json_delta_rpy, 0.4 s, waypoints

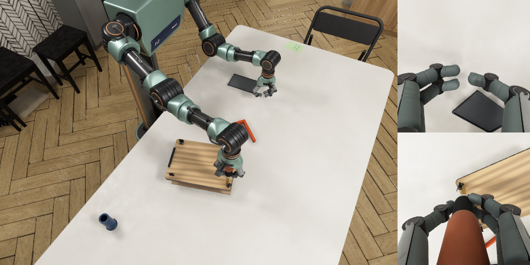R 674 -408 200, -1 0 -100, -100 1 1, 18, tips 0 -20 145, 12 15 146, -12 15 146. L 594 136 41, 0 0 -100, -75 -67 0, 11, tips 0 15 130, 12 -13 131, -12 -13 131. Base. Camera 838 -795 1088, -33 45 -83, 85 52 -5

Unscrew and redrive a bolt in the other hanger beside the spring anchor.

{"right": {"position": {"x": 1.1, "y": -0.1, "z": -1.3}, "rotation": {"roll": -0.4, "pitch": 0.1, "yaw": 5.0}, "grip": 0.03, "thumb": {"thumb_x": 0.0, "thumb_y": 30.9, "thumb_z": -15.7}, "index": {"index_x": 0.0, "index_y": -24.0, "index_z": -11.0}, "middle": {"middle_x": 0.0, "middle_y": -26.8, "middle_z": -13.9}}, "left": {"position": {"x": -0.9, "y": 0.6, "z": 0.4}, "grip": 0.08, "thumb": {"thumb_x": 0.0, "thumb_y": -0.7, "thumb_z": 0.1}, "index": {"index_x": 0.0, "index_y": -0.1, "index_z": -0.1}, "middle": {"middle_x": 0.0, "middle_y": 0.8, "middle_z": 0.0}}, "base": {"forward": -0.1, "left": 0.2, "turn_left": 0.0}}
